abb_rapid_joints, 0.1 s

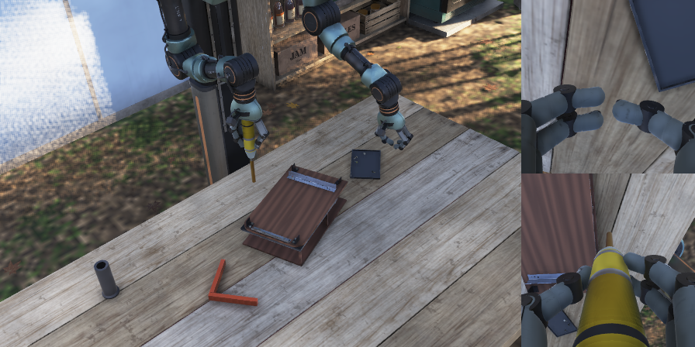R joints -8 -5 120 -4 -112 157, 361 -220 1026, -1 2 -100, -93 -37 0, 23, tips 0 -20 145, 12 21 146, -12 19 146. L joints 13 -1 56 -12 -67 20, 475 267 819, 6 18 -98, -96 -24 -11, 6, tips 0 12 130, 12 -11 131, -12 -11 131. Torso joints 943. Base. Camera 1494 -984 2012, -64 44 -63, 62 78 -8
T_ROB_R: MoveAbsJ [-7.7,-4.6,119.6,-3.8,-112.1,156.6], vmax, fine, tool0;
T_ROB_R: g_MoveTo 23.3;
T_ROB_R: Set_thumb [0.0,-20.4,144.6];
T_ROB_R: Set_index [11.5,21.2,146.5];
T_ROB_R: Set_middle [-11.5,18.7,146.2];
T_ROB_L: MoveAbsJ [13.3,-1.2,56.4,-12.5,-66.5,19.7], vmax, fine, tool0;
T_ROB_L: g_MoveTo 6.4;
T_ROB_L: Set_thumb [0.0,12.5,129.5];
T_ROB_L: Set_index [11.5,-10.9,130.6];
T_ROB_L: Set_middle [-11.5,-11.1,130.7];
Set_torso [942.6];
Set_base [0.0,0.0,0.0];

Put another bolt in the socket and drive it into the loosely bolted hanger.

T_ROB_R: MoveAbsJ [-7.6,-4.7,119.8,-3.9,-112.3,156.5], vmax, fine, tool0;
T_ROB_R: g_MoveTo 8.3;
T_ROB_R: Set_thumb [0.0,4.5,132.7];
T_ROB_R: Set_index [11.5,0.5,138.4];
T_ROB_R: Set_middle [-11.5,-1.4,138.1];
T_ROB_L: MoveAbsJ [13.3,-1.1,56.4,-12.4,-66.5,19.7], vmax, fine, tool0;
T_ROB_L: g_MoveTo 6.3;
T_ROB_L: Set_thumb [0.0,12.6,129.6];
T_ROB_L: Set_index [11.5,-10.4,130.4];
T_ROB_L: Set_middle [-11.5,-10.5,130.7];
Set_base [-0.1,-48.6,-0.1];
